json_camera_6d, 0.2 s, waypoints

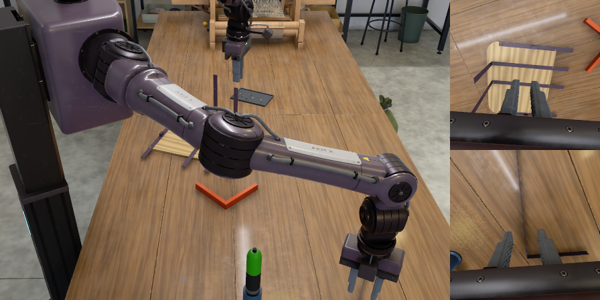R 284 287 969, -1 82 57, 90 25 -35, 35. L 39 -224 1433, 0 83 56, -34 53 -78, 16. Base. Camera 1655, 0 -82 -57
{"right": {"position": [0.284, 0.287, 0.969], "rotation": [0.430, -0.513, 0.743, 0.903, 0.250, -0.350], "gripper": 0.035}, "left": {"position": [0.039, -0.224, 1.433], "rotation": [0.941, 0.185, -0.282, -0.338, 0.528, -0.780], "gripper": 0.016}, "base": [0.000, 0.000, 0.000]}

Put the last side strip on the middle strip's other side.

{"right": {"position": [0.281, 0.314, 0.983], "rotation": [0.430, -0.513, 0.743, 0.903, 0.251, -0.349], "gripper": 0.024}, "left": {"position": [0.040, -0.224, 1.433], "rotation": [0.941, 0.185, -0.282, -0.338, 0.528, -0.779], "gripper": 0.016}, "base": [0.000, 0.000, -0.001]}
